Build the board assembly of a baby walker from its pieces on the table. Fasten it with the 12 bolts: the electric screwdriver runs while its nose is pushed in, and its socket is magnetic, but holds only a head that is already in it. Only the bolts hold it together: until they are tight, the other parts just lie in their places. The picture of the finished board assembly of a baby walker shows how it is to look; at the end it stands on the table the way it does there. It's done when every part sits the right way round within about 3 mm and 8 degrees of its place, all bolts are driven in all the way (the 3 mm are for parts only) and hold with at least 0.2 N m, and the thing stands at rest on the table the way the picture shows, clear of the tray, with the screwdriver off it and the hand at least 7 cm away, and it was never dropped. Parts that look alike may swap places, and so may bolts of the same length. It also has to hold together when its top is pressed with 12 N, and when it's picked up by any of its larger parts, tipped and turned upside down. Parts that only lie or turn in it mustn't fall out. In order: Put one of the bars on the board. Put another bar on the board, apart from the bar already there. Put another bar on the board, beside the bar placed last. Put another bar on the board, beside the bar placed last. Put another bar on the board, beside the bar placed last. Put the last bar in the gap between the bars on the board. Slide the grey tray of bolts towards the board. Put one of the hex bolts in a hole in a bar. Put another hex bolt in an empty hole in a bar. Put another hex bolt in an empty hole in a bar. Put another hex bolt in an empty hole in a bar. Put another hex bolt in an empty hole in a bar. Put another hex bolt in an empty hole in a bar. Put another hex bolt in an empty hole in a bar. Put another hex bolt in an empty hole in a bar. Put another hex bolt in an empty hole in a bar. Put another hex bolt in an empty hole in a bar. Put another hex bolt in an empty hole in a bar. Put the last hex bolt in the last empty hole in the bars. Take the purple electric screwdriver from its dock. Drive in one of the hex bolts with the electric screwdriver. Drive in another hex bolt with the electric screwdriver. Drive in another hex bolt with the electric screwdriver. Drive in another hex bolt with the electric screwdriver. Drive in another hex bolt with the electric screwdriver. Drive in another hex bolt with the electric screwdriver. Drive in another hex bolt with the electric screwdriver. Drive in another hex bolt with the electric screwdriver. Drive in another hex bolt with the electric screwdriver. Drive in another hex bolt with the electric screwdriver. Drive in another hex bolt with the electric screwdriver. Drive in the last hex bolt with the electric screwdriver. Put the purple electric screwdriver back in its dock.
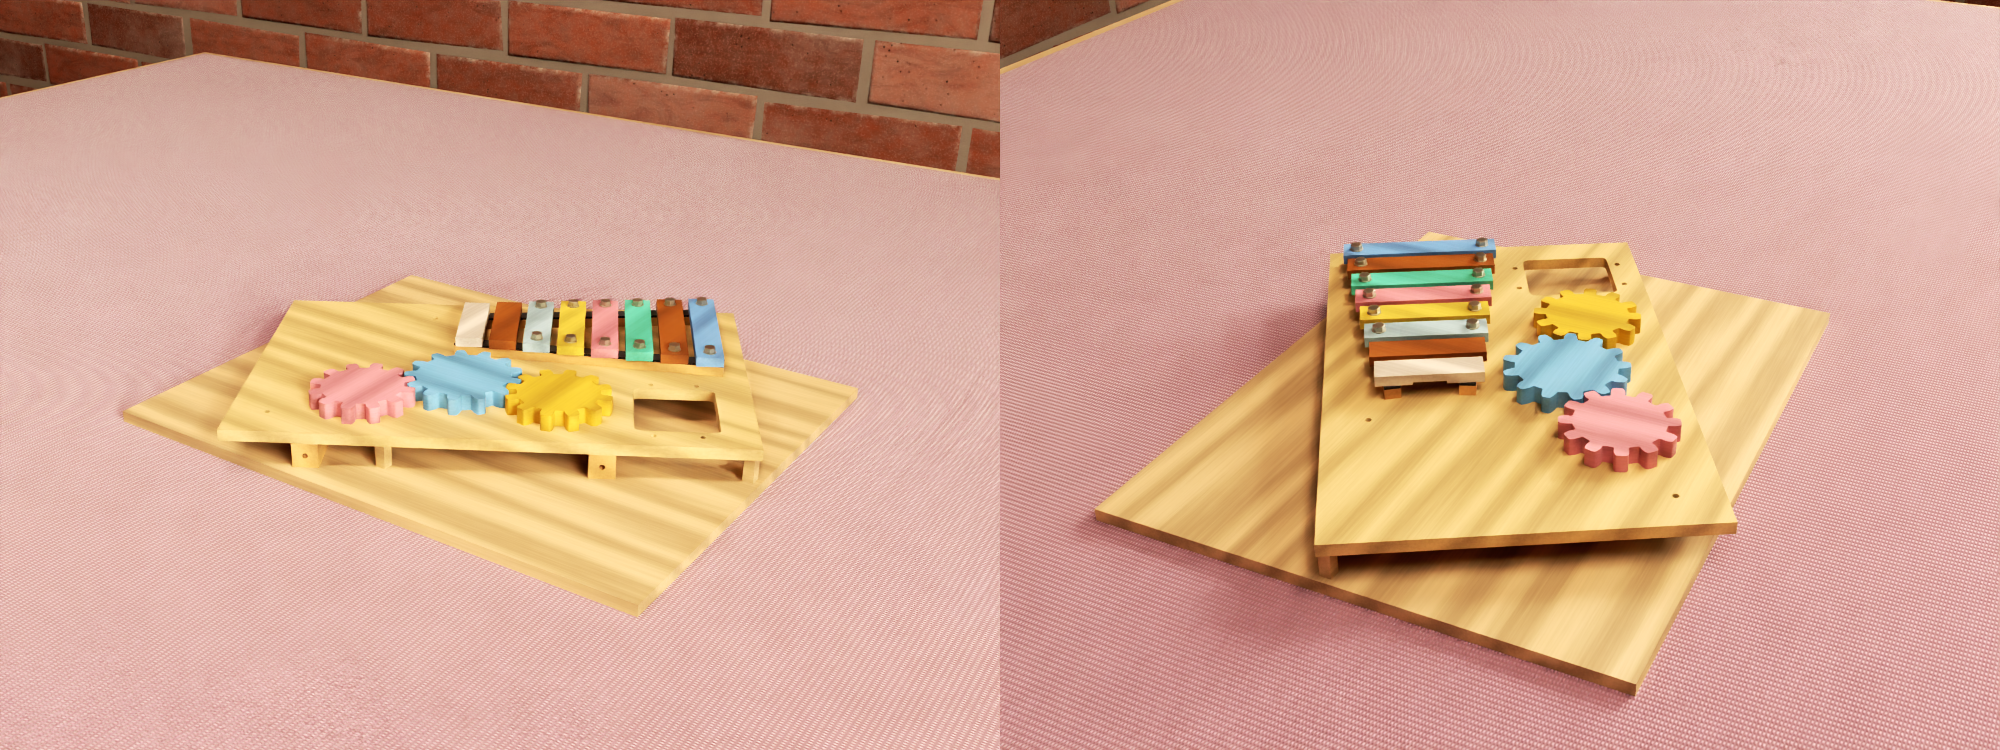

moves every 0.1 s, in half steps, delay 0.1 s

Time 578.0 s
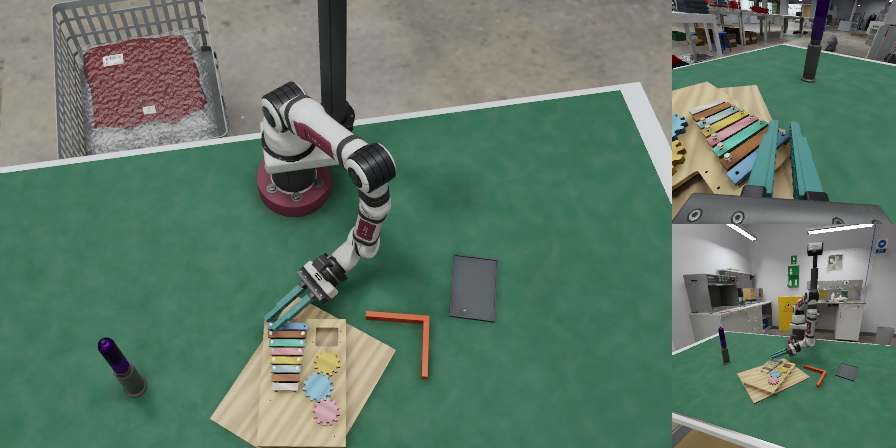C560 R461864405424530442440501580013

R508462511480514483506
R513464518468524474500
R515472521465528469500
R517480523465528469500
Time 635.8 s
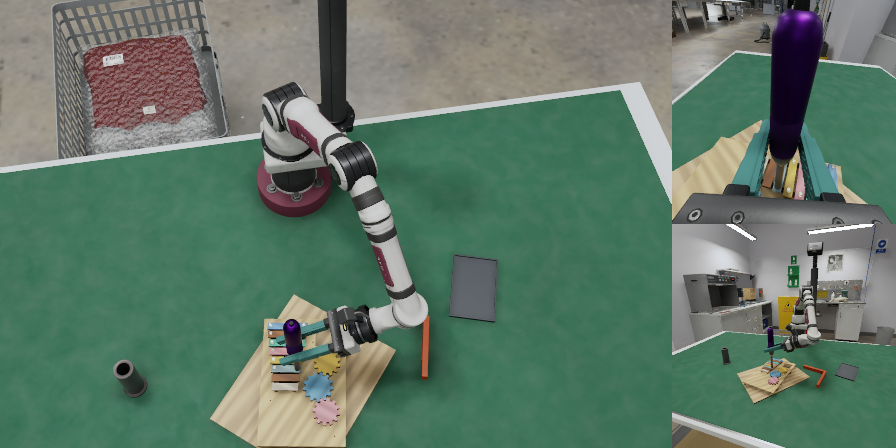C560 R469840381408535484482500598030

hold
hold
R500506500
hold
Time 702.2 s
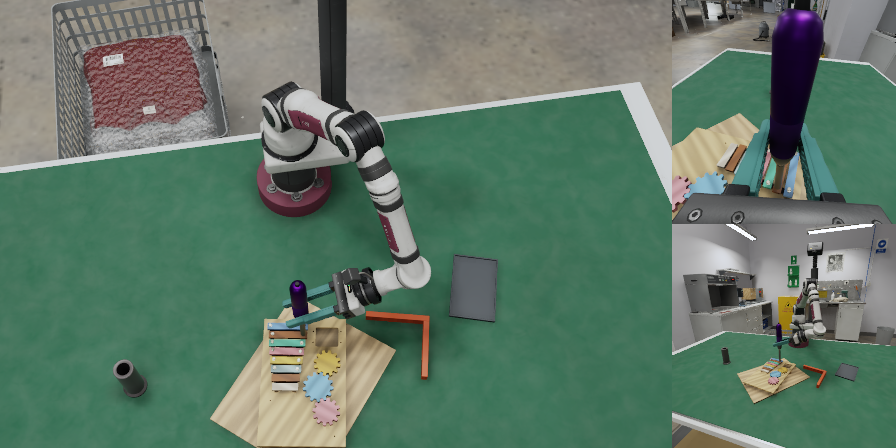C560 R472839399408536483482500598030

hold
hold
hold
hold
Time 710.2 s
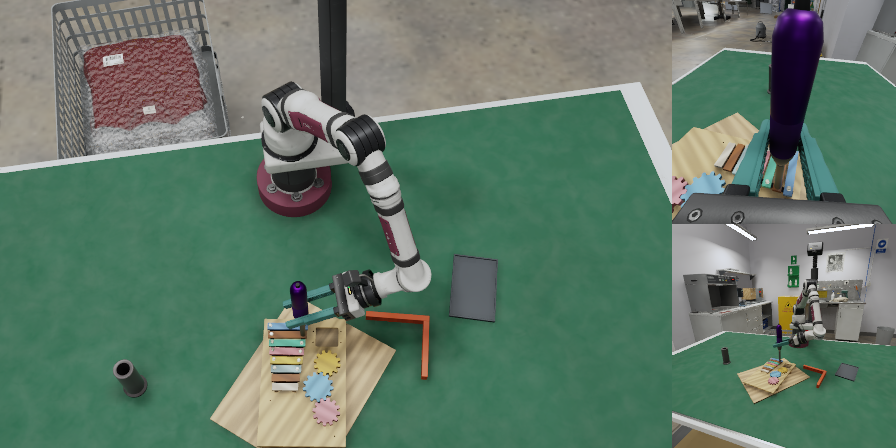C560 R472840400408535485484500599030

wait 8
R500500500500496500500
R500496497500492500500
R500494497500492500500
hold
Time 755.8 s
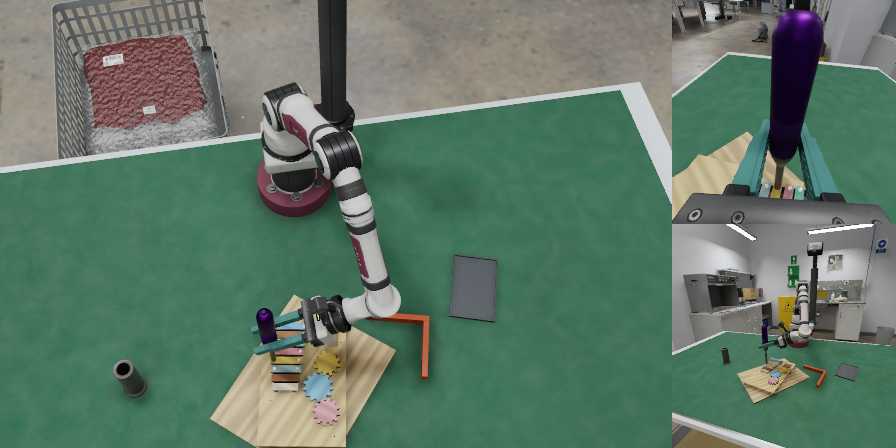C560 R457839386408535484483500599030

R500504500
hold
hold
R500504500
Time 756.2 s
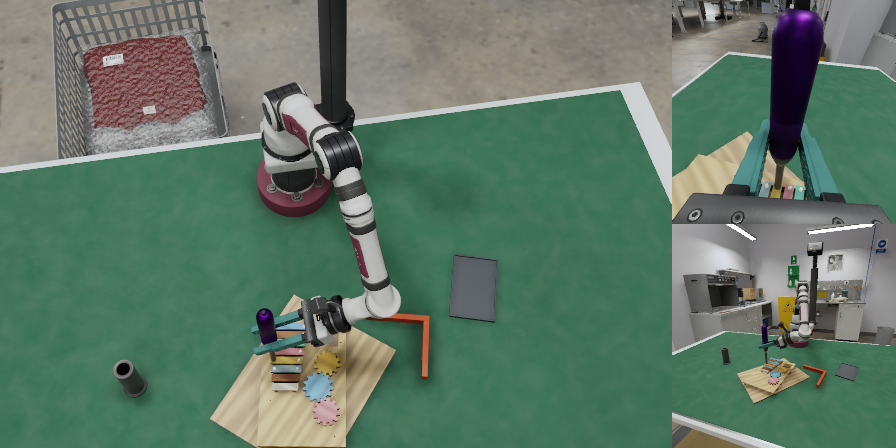C560 R457839386408535484483500599030

hold
hold
hold
R500504500
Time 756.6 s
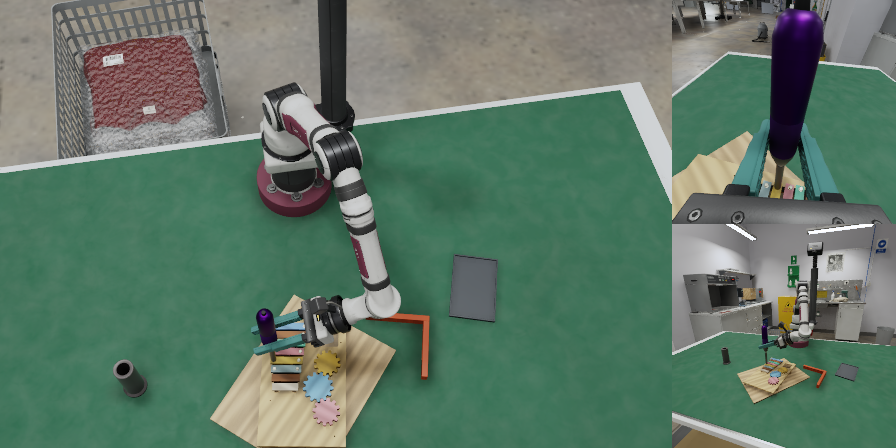C560 R457839386408535484483500599030

hold
hold
hold
R500504500
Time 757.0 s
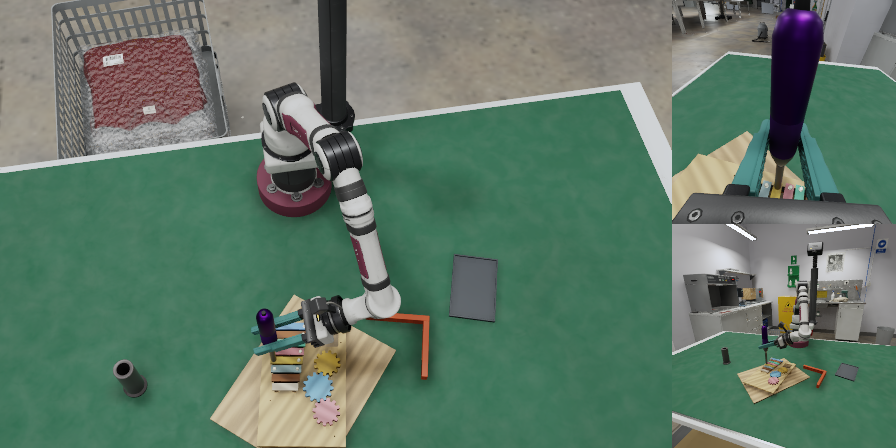C560 R457839386408535484483500599030

hold
hold
hold
R500504500
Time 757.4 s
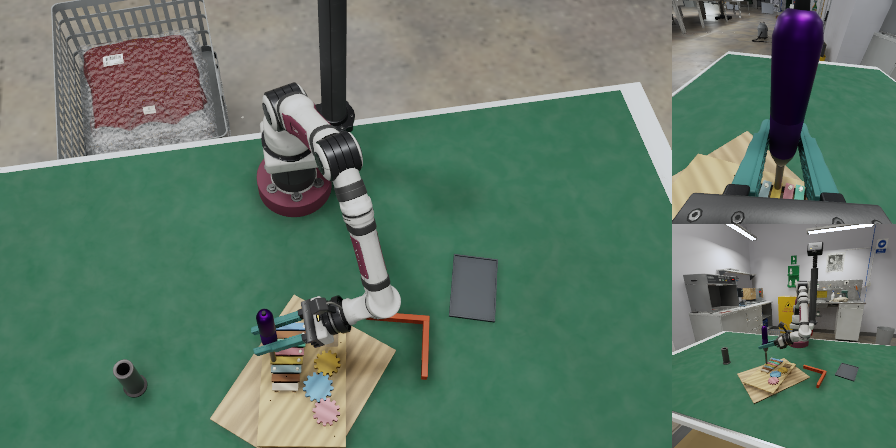C560 R457839386408535484483500599030

hold
hold
hold
R500504500
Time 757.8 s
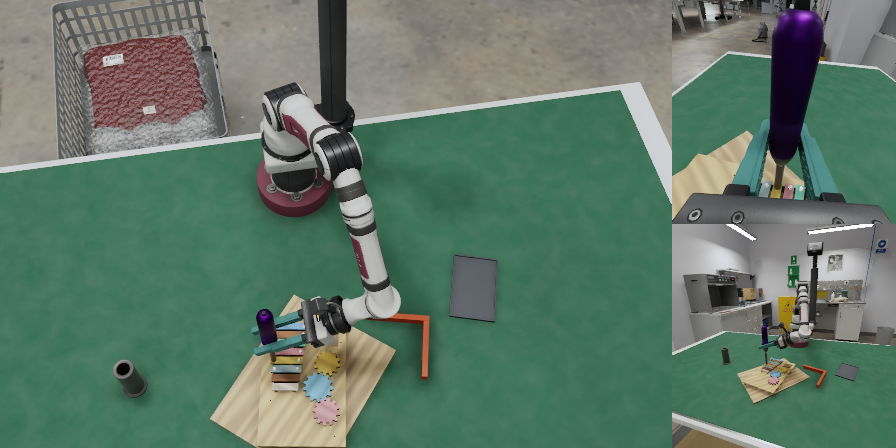C560 R457839386408535484483500599030

hold
hold
R500504500
hold
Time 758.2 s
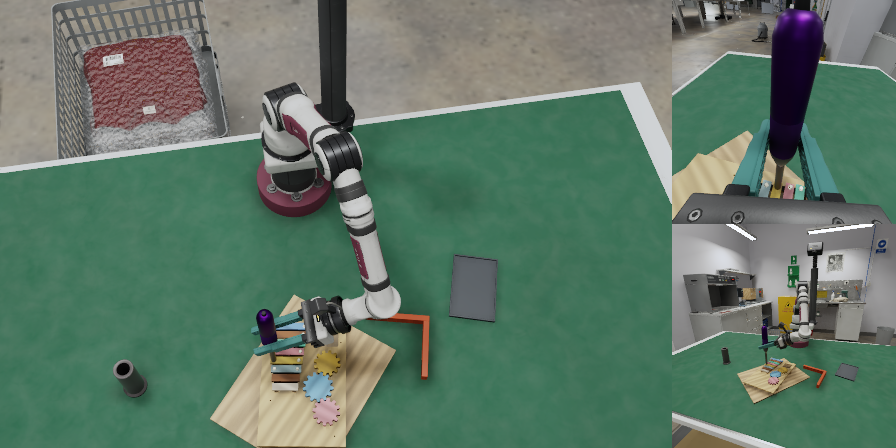C560 R457840386408535484483500599030

hold
R498504501
hold
hold
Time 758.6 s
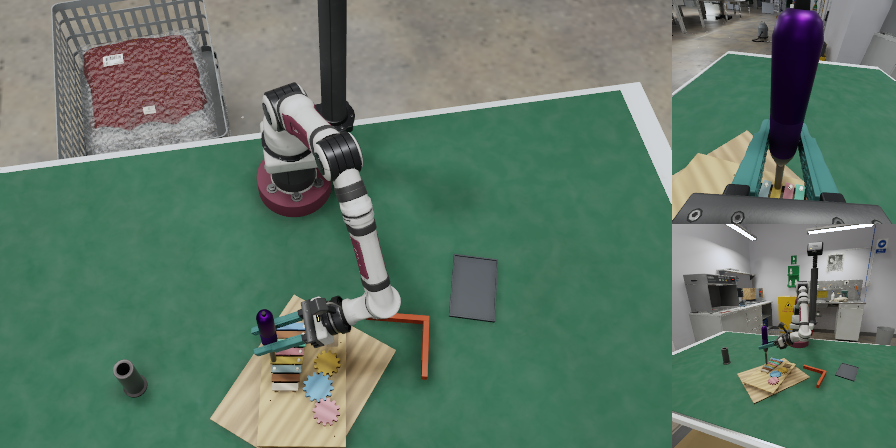C560 R457840386408535484483500599030

R500504500
hold
R500506500
hold
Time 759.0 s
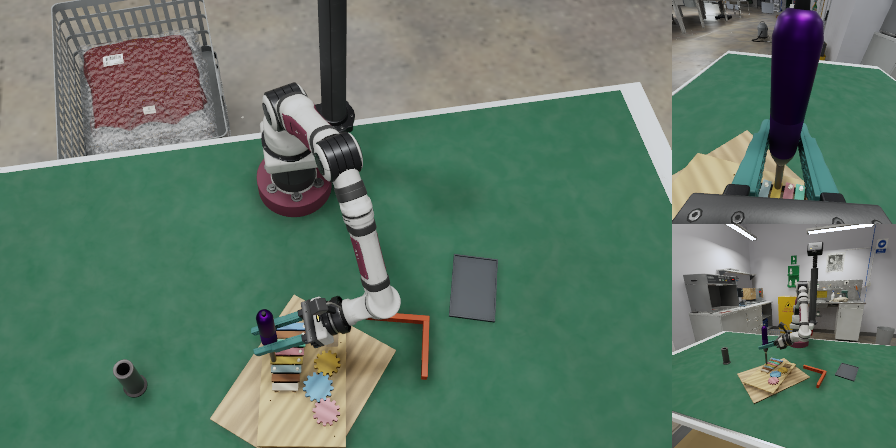C560 R457840386408535484483500599030

hold
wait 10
R500502500500498500500
R500498500500494500500
R500494497500492500500
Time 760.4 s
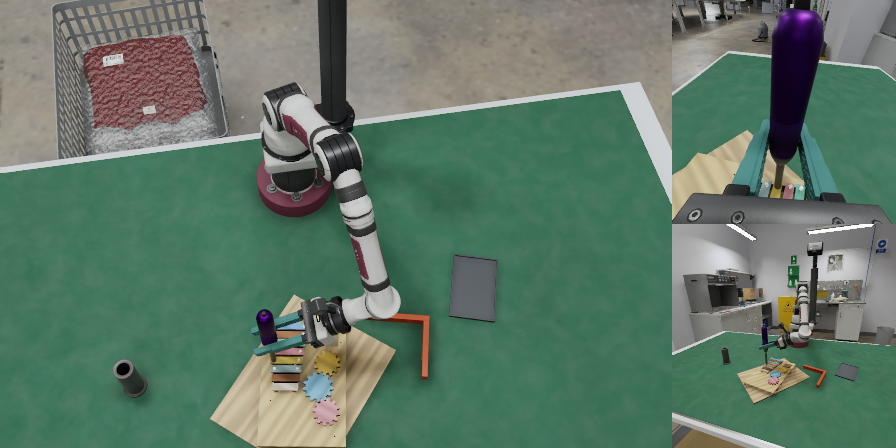C560 R457840386408535484483500598030

hold
R500498500
R500496500
R500494500
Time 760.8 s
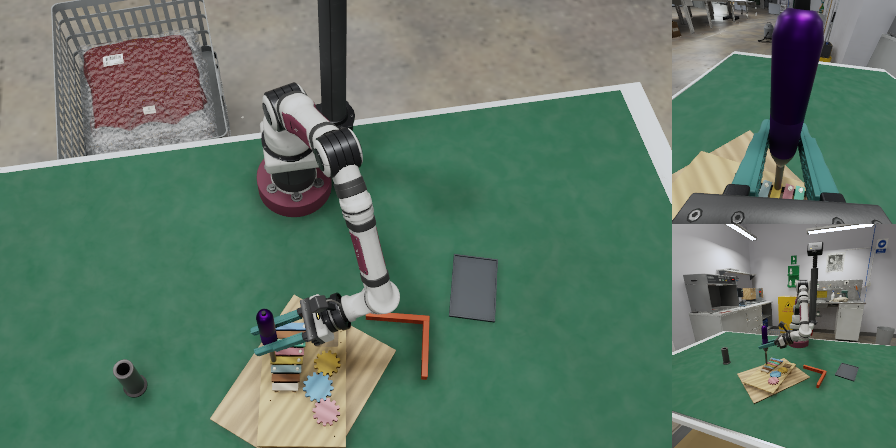C560 R457839386408535481479500598030

R500490500
R500490500
hold
hold
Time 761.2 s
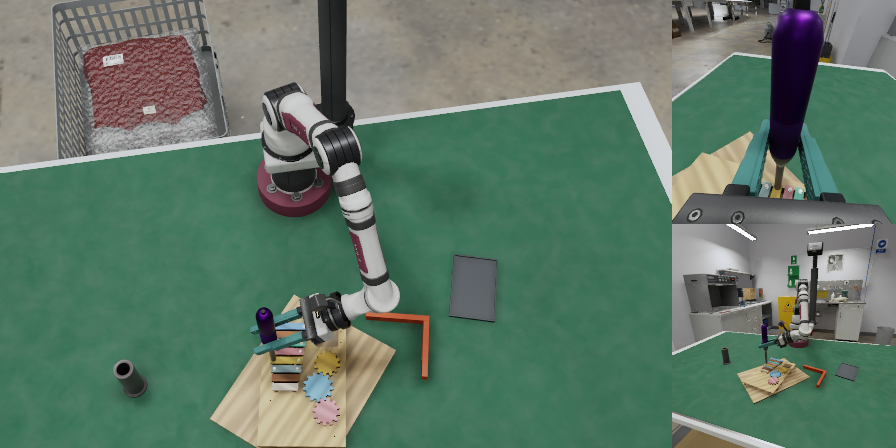C560 R457838386408535481479500598030

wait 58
R499494506497500500500
R498488514494502499500
R499488528489504498500
R496496542483506497500
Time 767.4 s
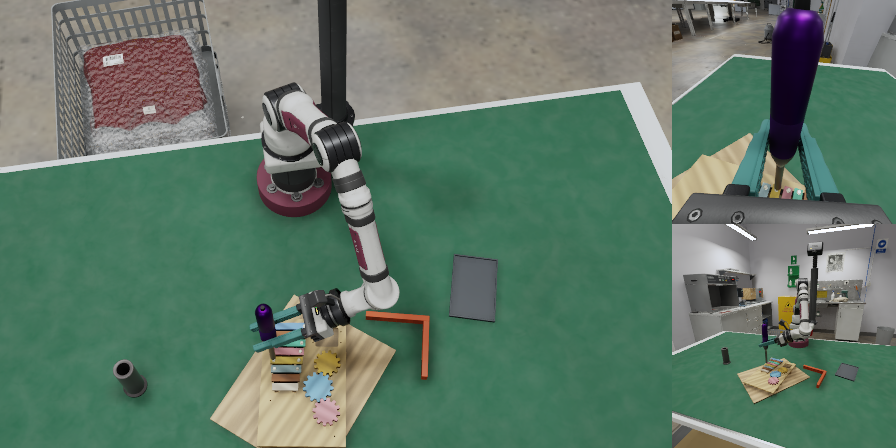C560 R457836387409535480480502598030

R495502541483508497500
R497506527489506498500
R498506514494504499500
R499502506
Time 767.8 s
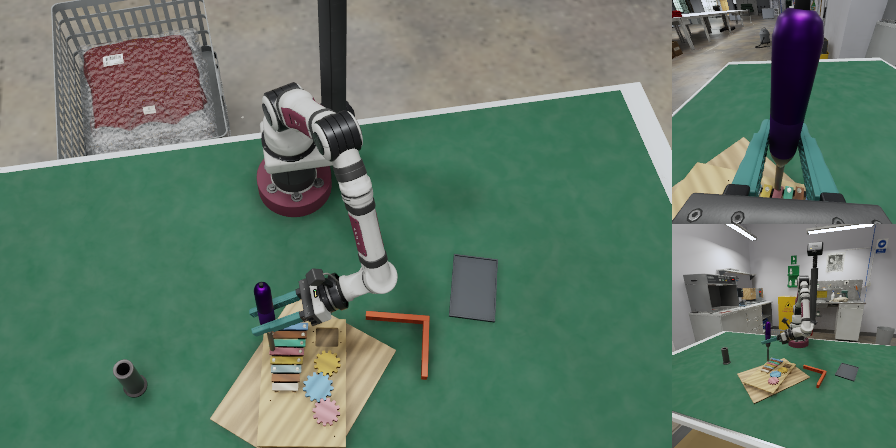C560 R456837395408534480484514598030

hold
hold
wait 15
R502500499500498500500
hold
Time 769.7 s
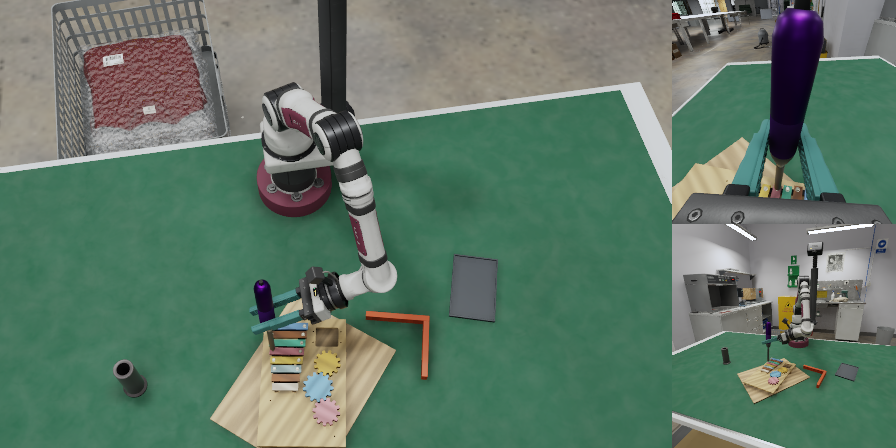C560 R456837395408534480484515598030

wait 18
R500500500
R500502500
R500504500
R500506500
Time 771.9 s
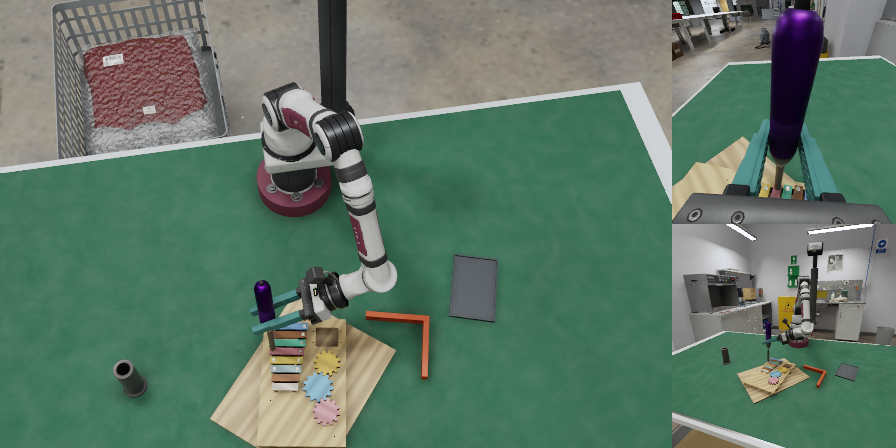C560 R456837395408534480484515598030

R500506500
R499506498
R499506498
hold
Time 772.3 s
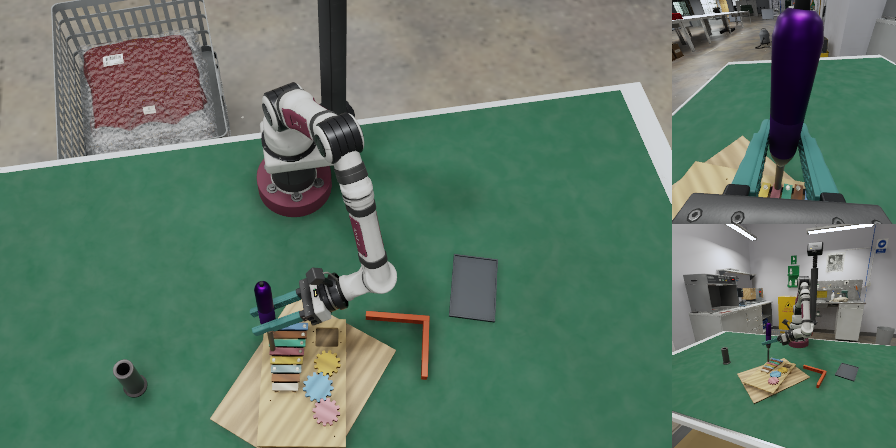C560 R456838395408534479484515598030

hold
hold
R500504497
R501502494506500501500
